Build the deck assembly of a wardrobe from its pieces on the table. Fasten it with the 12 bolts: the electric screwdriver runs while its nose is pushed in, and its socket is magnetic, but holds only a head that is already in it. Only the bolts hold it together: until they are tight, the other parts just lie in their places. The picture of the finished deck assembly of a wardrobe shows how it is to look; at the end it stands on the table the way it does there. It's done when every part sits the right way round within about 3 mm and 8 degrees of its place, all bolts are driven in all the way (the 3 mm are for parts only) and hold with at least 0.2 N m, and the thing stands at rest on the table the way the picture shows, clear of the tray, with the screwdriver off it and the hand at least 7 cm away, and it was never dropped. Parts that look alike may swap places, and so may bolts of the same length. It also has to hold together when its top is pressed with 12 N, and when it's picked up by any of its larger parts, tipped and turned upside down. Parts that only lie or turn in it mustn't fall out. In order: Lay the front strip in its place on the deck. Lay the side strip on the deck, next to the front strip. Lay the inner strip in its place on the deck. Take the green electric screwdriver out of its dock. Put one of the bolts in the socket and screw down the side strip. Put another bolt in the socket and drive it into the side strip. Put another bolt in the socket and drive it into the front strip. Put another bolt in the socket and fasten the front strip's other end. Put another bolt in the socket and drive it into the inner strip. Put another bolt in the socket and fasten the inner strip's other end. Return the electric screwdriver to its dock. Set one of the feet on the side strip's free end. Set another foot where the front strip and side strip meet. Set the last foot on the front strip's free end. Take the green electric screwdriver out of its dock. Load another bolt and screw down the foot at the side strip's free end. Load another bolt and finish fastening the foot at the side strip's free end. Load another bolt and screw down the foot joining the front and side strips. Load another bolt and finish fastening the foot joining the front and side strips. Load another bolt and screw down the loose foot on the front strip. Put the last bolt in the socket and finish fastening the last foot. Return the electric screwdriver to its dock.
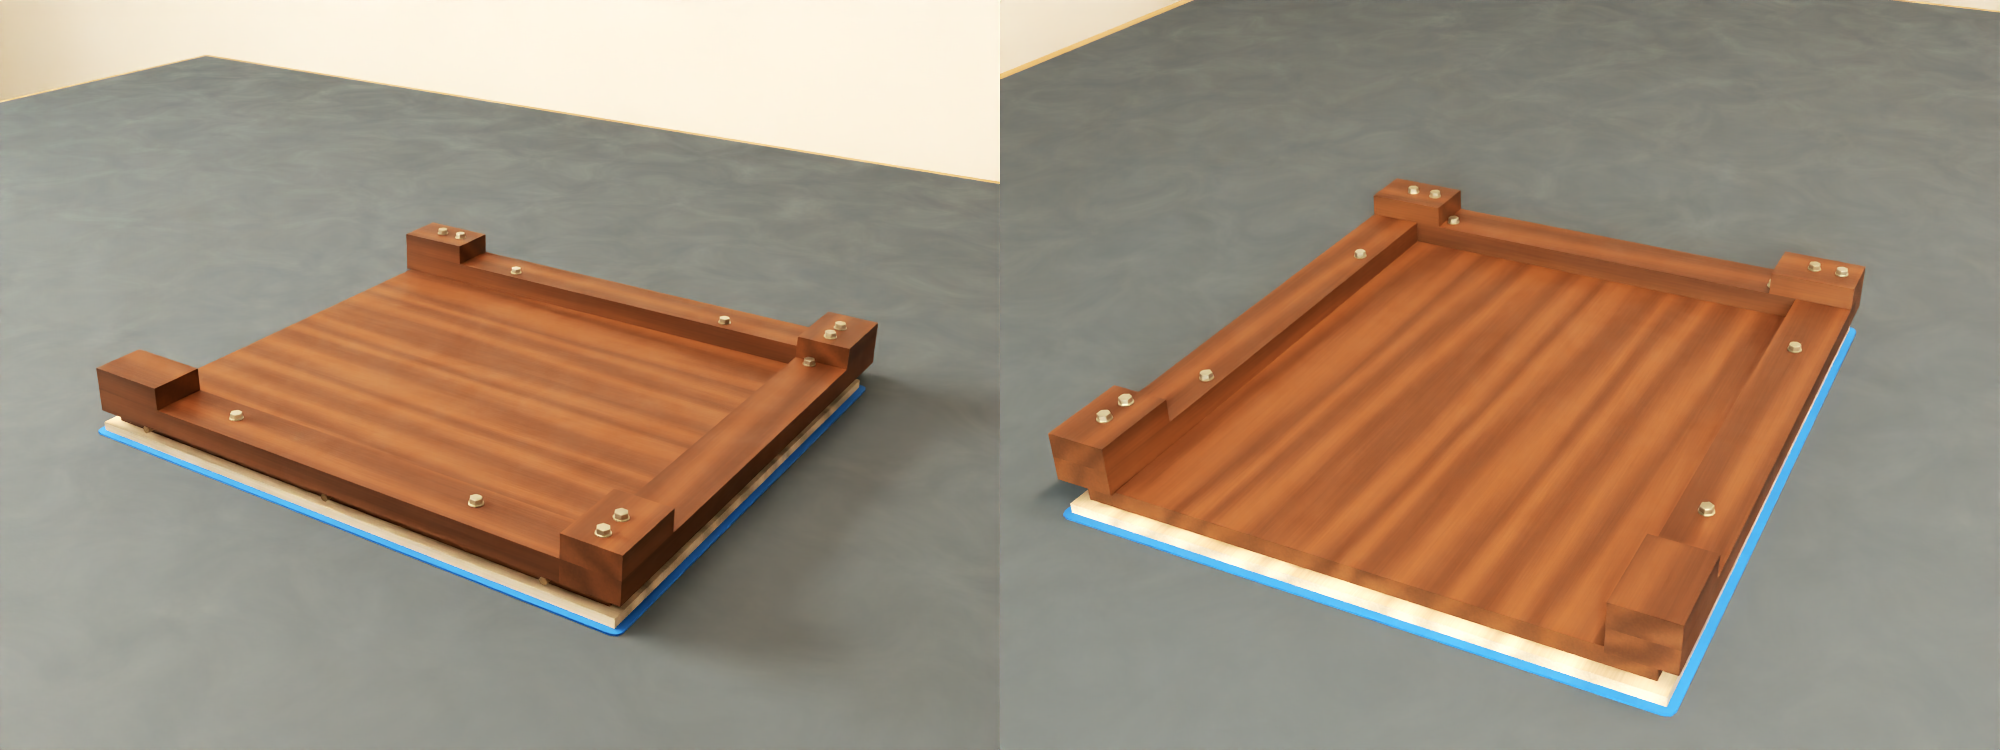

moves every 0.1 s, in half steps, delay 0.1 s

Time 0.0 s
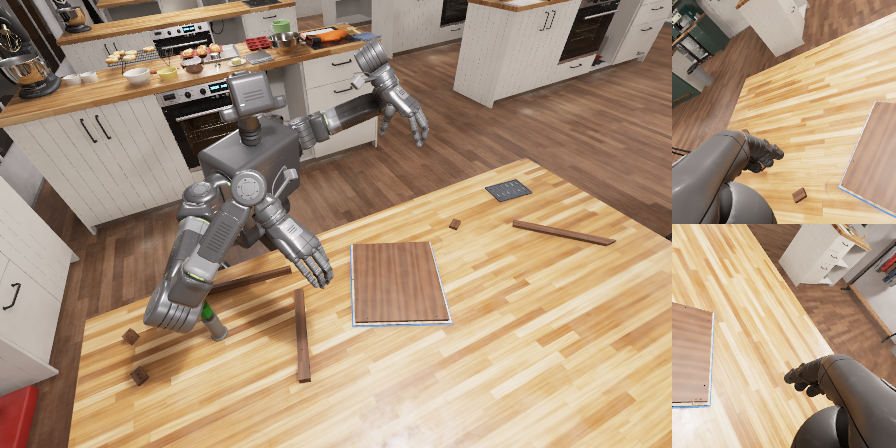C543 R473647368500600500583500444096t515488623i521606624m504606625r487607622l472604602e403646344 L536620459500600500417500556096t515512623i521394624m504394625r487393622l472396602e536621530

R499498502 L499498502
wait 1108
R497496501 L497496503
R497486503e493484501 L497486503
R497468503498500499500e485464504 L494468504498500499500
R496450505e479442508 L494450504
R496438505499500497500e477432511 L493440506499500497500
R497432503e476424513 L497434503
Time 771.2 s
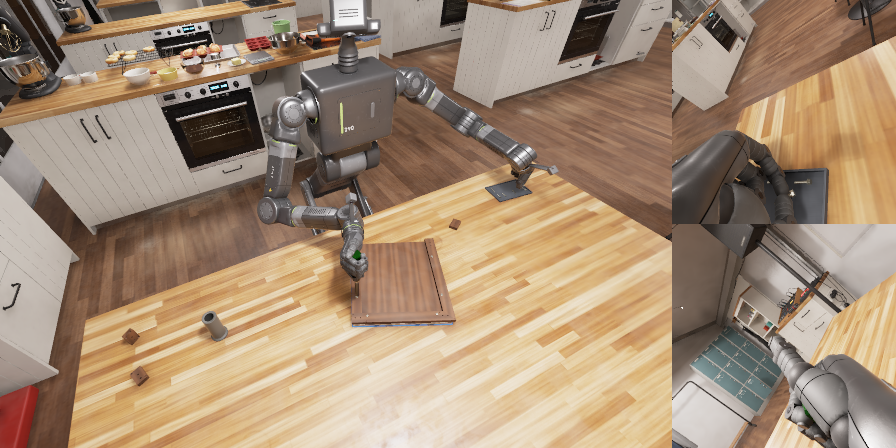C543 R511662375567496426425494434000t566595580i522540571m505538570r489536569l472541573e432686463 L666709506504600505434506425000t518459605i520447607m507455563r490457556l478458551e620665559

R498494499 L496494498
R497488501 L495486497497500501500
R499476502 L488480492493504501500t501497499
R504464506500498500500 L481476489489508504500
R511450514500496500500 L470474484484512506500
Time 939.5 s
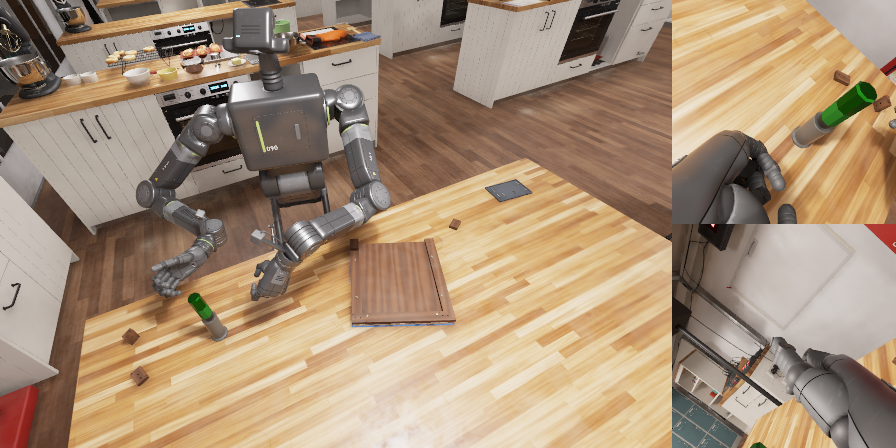C543 R388668373541496409409493459000t564595580i523581605m505584611r487578606l469568591e330668472 L431676384436559550520450584005t517468607i518439607m506457574r490459566l479461560e514660439

L501440503
L501468503
L501484503
hold
hold
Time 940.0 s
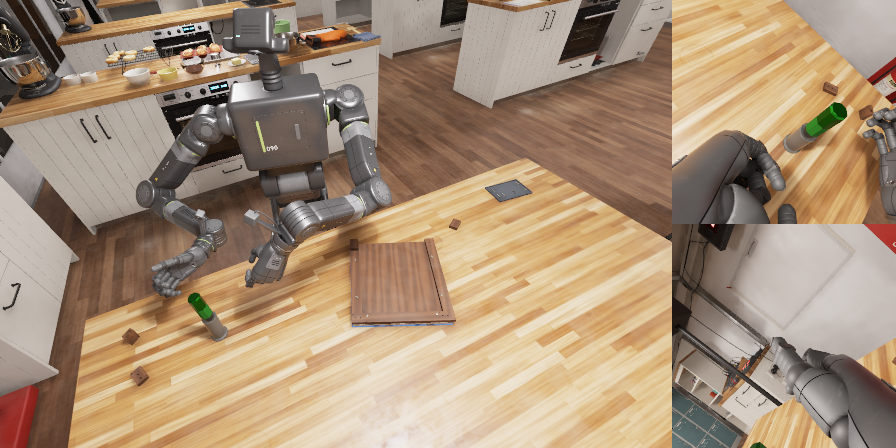C543 R388668373541496409409493459000t564595580i523581605m505584611r487578606l469568591e330668472 L431664384436559550520450584005t517468607i518439607m506457574r490459566l479461560e514655436

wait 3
B500498501
B501491506
B503480513
B505469520
B507459526
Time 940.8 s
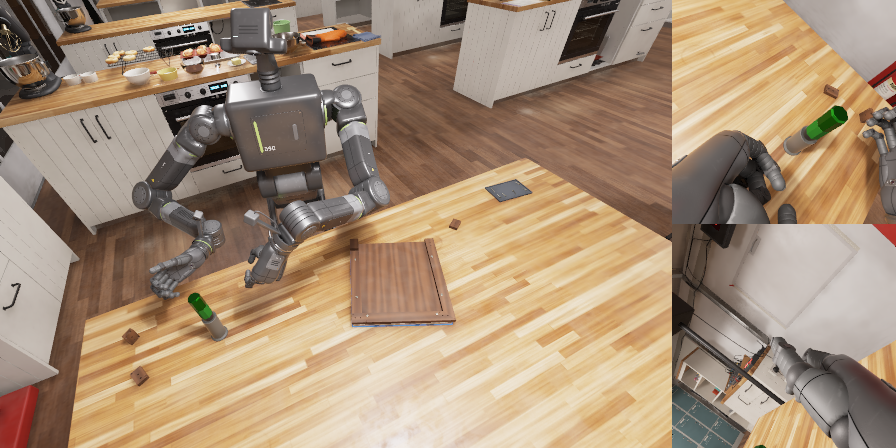C543 R387668371544496410410492457000t564595580i523581605m505584611r487578606l469568591e327668469 L430663382435558549518450585005t517468607i518439607m506457574r490459566l479461560e511655436

B508451531
B509444536
B510441538
B510441538
B510442538
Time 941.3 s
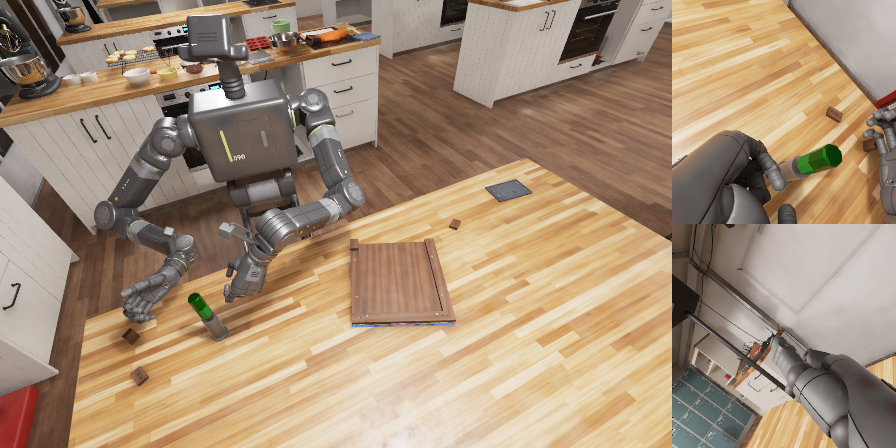C543 R377668355554496416416493446000t564595580i523581605m505584611r487578606l469568591e308668447 L418664371430559541508450586005t517468607i518439607m506457574r490459566l479461560e494655435

B510446536
B509452531
B507458527
B504468521
B503479514
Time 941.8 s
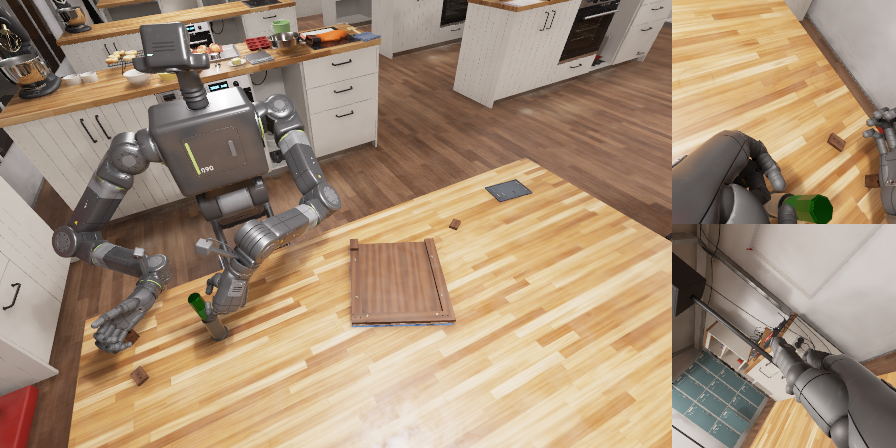C543 R370669338563496423423493437000t564595580i523581605m505584611r487578606l469568591e291668421 L410664360426559532498450586005t517468607i518439607m506457574r490459566l479461560e477655432

B501490506
hold
hold
hold
hold
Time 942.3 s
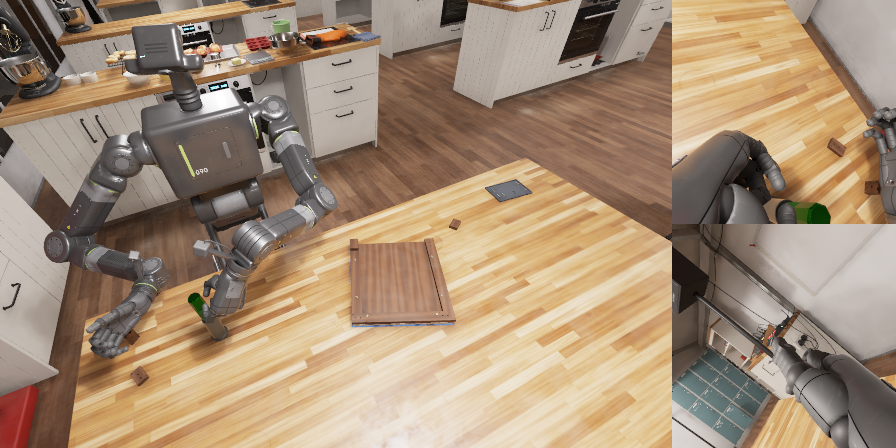C543 R370668337565496424424492436000t564595580i523581605m505584611r487578606l469568591e287668415 L409664359425558531496450586005t517468607i518439607m506457574r490459566l479461560e474655432

hold
hold
hold
hold
hold
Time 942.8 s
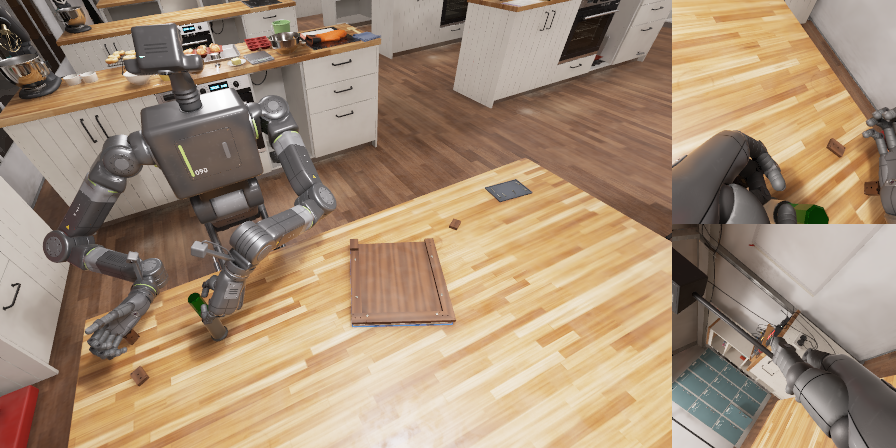C543 R370668337565496424424493436000t564595580i523581605m505584611r487578606l469568591e287668415 L408664358425559531496450586005t517468607i518439607m506457574r490459566l479461560e473655432

hold
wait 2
Rt503497502i500501503
Rt512475516i500506512m500504503r500494498l500499500
Rt504444535i500518518m500509508r501480492l501493497
Rt475417542i501523514m501514511r502467477l506478486
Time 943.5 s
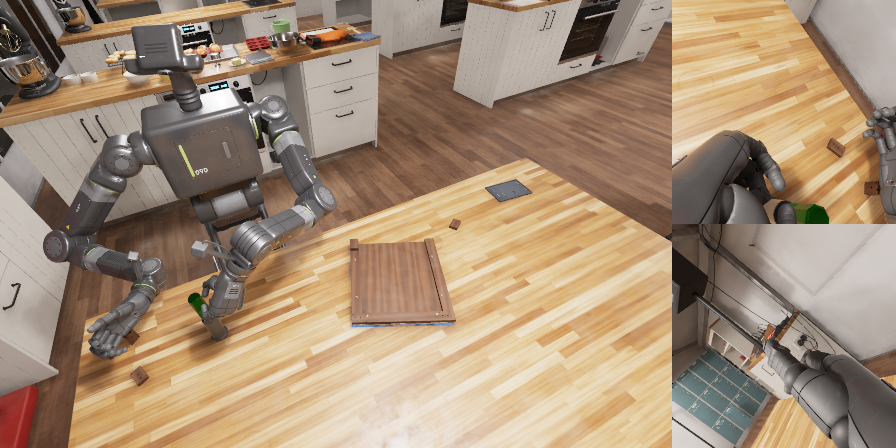C543 R370668337565496424424493436000t572584589i523585613m505586613r487575605l469568591e287668415 L408664359425559531496450586005t517468607i518439607m506457574r490459566l479461560e473655432

Rt446416529i501515507m501518510r503470466l509473474
Rt451444512i500504502m501513506r502482470l511481475
Rt466470499i500500501l507493482
Ri500501500r500498493
Rt493495498
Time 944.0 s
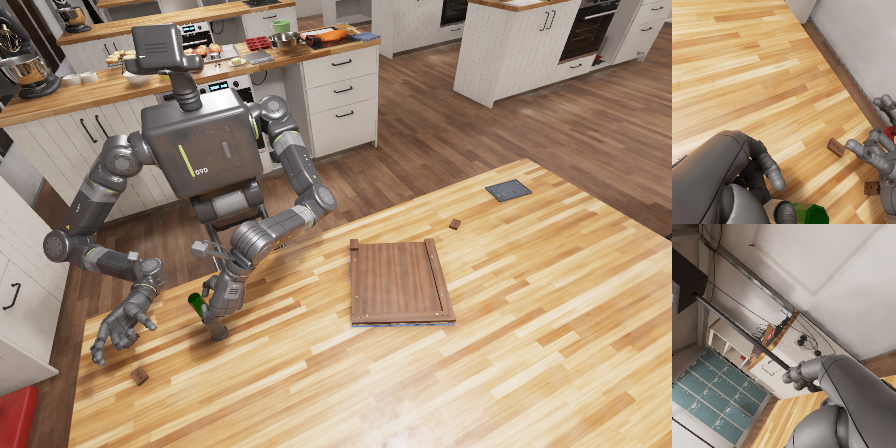C543 R370668337565496424424493436096t520491624i524605625m506606625r490541568l478540562e287668415 L408664359425559531496450586005t517468607i518439607m506457574r490459566l479461560e473655432

Rt497498499
hold
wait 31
R501498503499498502500t500509501i500496500m500495500
R499496502497496503500t500515501i500491500m500490500
R497494501492490507500t500516501i500490500m500487500
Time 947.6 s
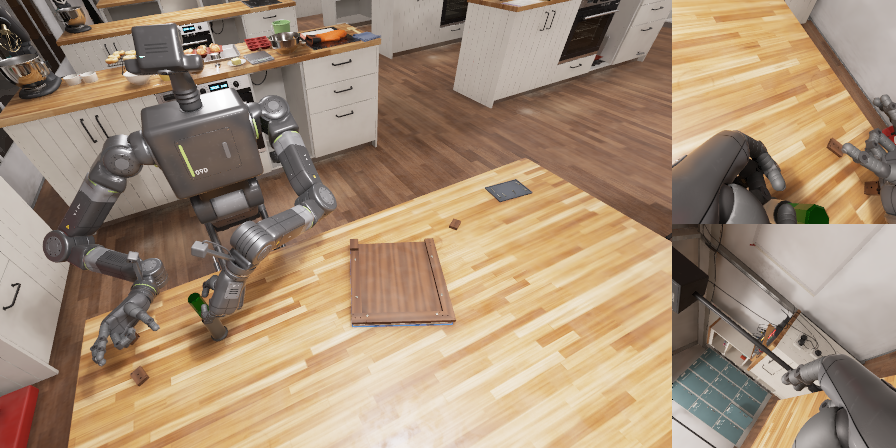C543 R370668337565496424424492435095t515492624i524601626m506604625r490540566l478539560e287668415 L408664359425559531496450586005t517468607i518439607m506457574r490459566l479461560e473655432

R494494499487482514500t500514500i500493499m500487500
R491494500483476518500t500514500i500492499m500488500
R489492499480472519500t499507500i500489500m500488500
R489492499479472521500t500506500i500488500m500490500
R492490498478470523500t500506500i500499500m500498500l500500499
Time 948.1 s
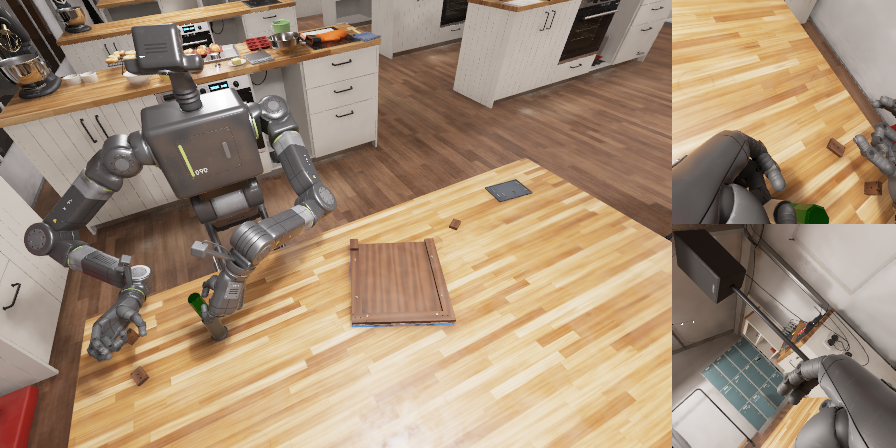C543 R368667337578497437438475425057t515512624i523585625m506584625r490540566l478539560e280659415 L408664359425559531496450586005t517468607i518439607m506457574r490459566l479461560e473655432

R492492498478470523500t501518498i500496500m500495499r500500498l500500498
R492490498478470523500t502528495i499491499m500490498r500500497l501500497
R492490498478470523500t502528493i499486499m500486497
R492488498479470521500t499487502i500499500m500501501r500500502l501500501
R492488498479470521500r500500502l500500502
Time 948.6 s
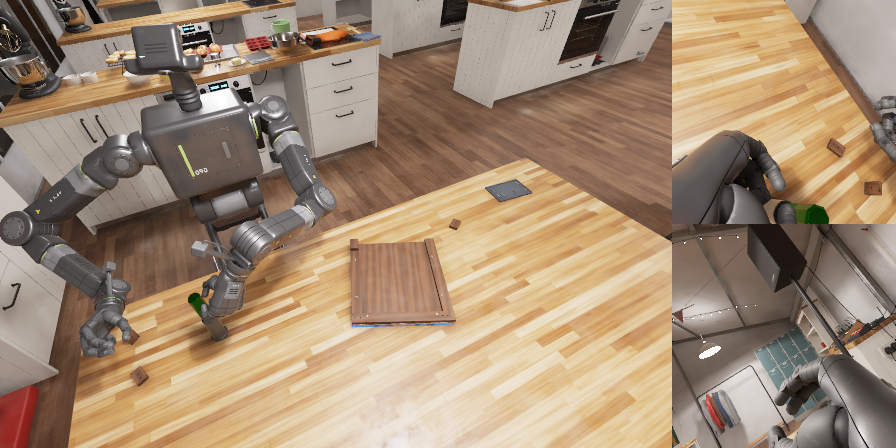C543 R367666337591504458465452420016t517541619i523572625m506571623r490540563l479540557e274647412 L408664359425559531496450586005t517468607i518439607m506457574r490459566l479461560e473655432

R492488498478470523500
R492490498478470523500r500500501
R492490498478470523500
R492490498478470523500
R494492499478470523500
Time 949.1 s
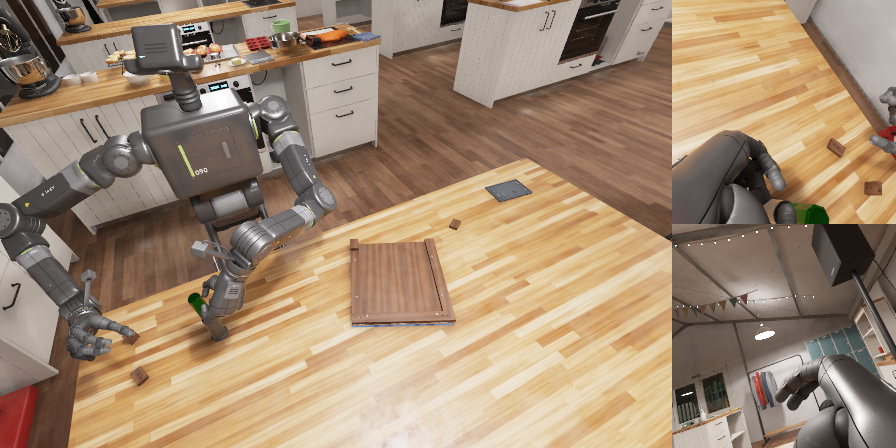C543 R365664337597516480495434425048t515515625i523578625m506579625r490540566l478539560e272638410 L408664359425559531496450586005t517468607i518439607m506457574r490459566l479461560e474655432

R494496499479470521500
R494502499479470521500
R494504499478470523500
R496506500478470523500
R495504502478470523500
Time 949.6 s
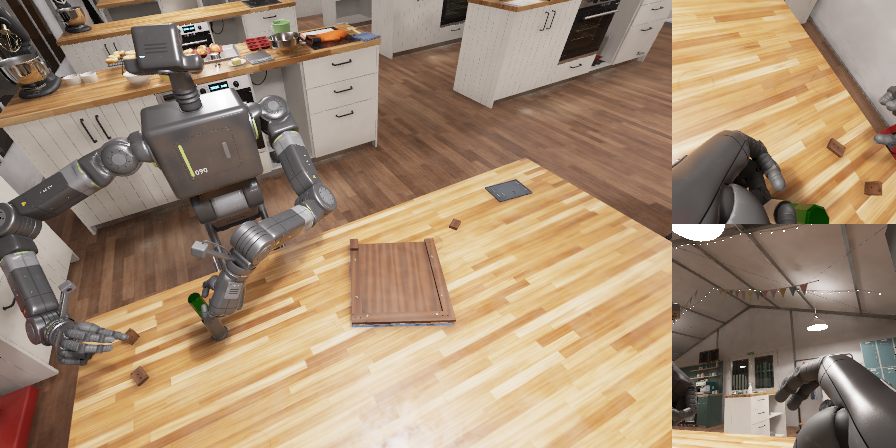C543 R363666337595532500525424440048t515515625i523578625m506579625r490540566l479539560e274635406 L408664358425559531496450586005t517468607i518439607m506457574r490459566l479461560e474655432

R493506501478470523500
R493506501478470523500
R496506500478470523500
R496506500479470521500
R496504500479470521500
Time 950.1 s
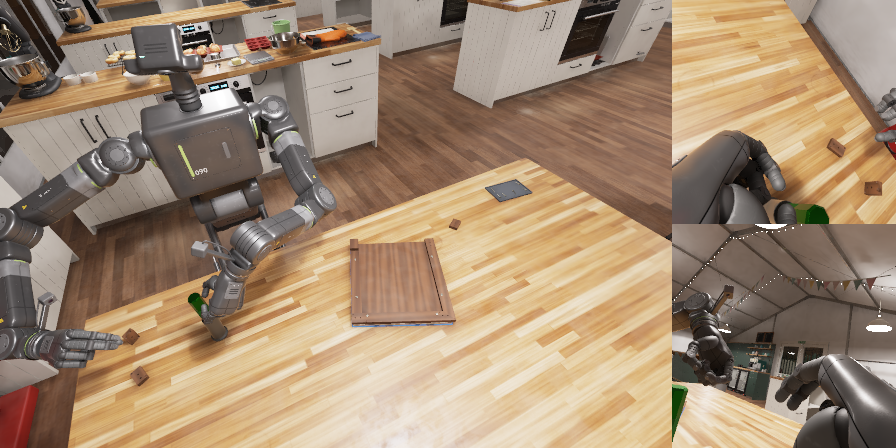C543 R361669337585550515552423463048t515515625i523578625m506579625r490540566l479539560e277636401 L408664358425559531496450586005t517468607i518439607m506457574r490459566l479461560e474655432

R497504503478470523500
R497502503478470523500
R497504503478470523500
R499508502478470523500
R499510502478470523500
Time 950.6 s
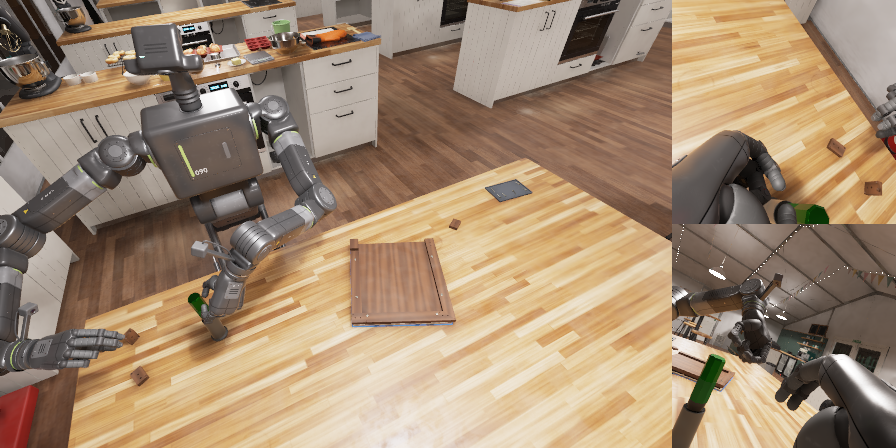C543 R359671337569568524571430491048t515515625i523578625m506579625r490540566l479539560e283637394 L408664358425559531496450586005t517468607i518439607m506457574r490459566l479461560e474655432

R499514502478470523500
R497518503479470521500
R497522503478470523500
R497524503478470523500
R497522503477470522500
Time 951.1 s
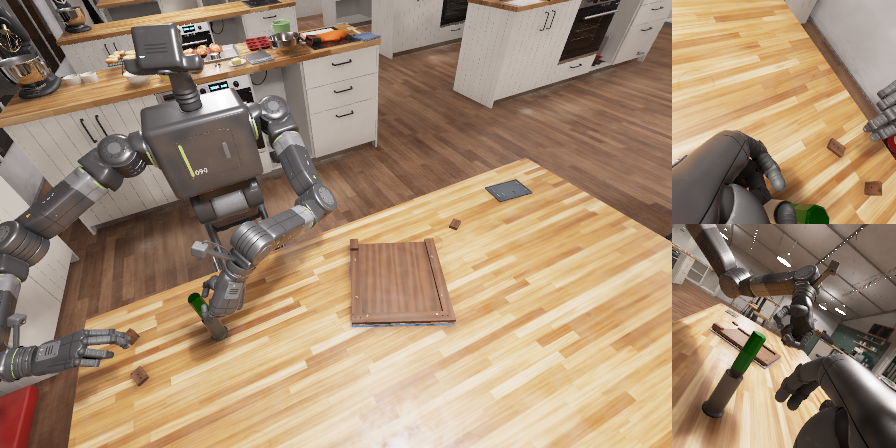C543 R357677337549584525581446522048t515515625i523578625m506579625r490540566l479539560e291637388 L408664358425559531496450586005t517468607i518439607m506457574r490459566l479461560e474655432

R498522504478470523500
R497522503479470521500
R498524504478470523500
R496524505478470523500
R497524505478470523500
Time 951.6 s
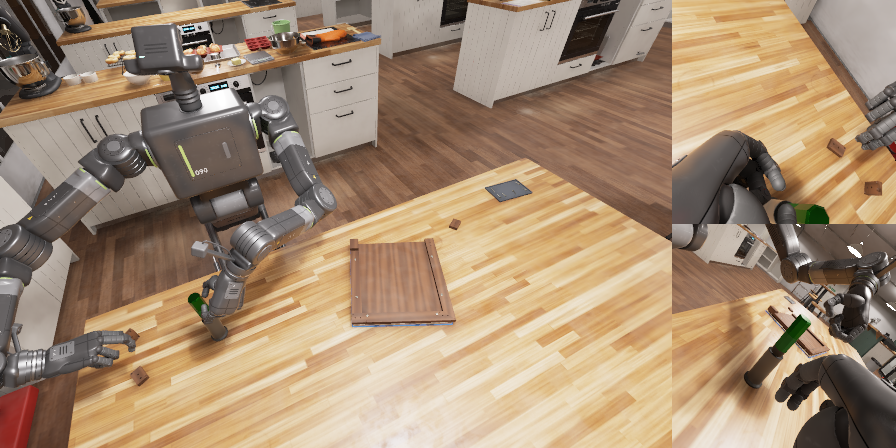C543 R355684337527595519580468550048t515515625i523578625m506579625r490540566l479539560e297636383 L408664358425559531496450586005t517468607i518439607m506457574r490459566l479461560e474655432

R497524505478470523500
R499524506479470521500
R499522506479472521500
R497520505480474519500
R497514505484480515500
